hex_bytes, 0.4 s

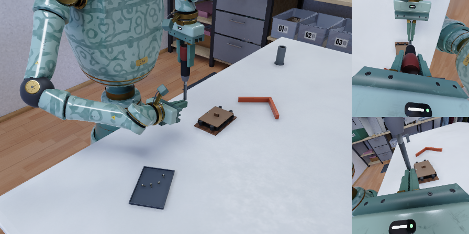R 23 571 935, 65 20 73, 75 0 -66, 2. L 30 419 944, 1 100 0, -62 0 78, 34. Base. Camera 1446, 0 55 83, 100 0 0

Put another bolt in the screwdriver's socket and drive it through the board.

7FC804802800800800D6C800800800800800800C6E800800800
